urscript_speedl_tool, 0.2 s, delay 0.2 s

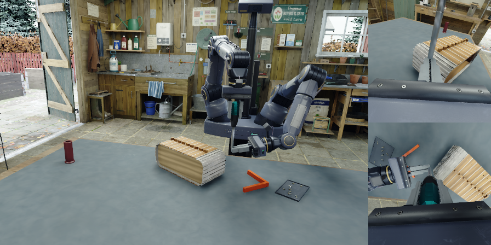R 215 258 1027, 1 100 1, -100 1 3, 31. L 227 411 1032, -98 19 -1, -3 -9 100, 2. Base. Camera 567, 1 28 96, 100 -3 0

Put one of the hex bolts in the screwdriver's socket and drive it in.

speedl(in_tool([-0.003, 0.000, 0.001, 0.02, 0.00, 1.66]), a=5) # right
rq_move(255) # right
speedl(in_tool([0.000, 0.000, 0.000, 0.02, -0.01, 0.07]), a=5) # left
rq_move(254) # left
set_base([0.000, 0.000, 0.00])
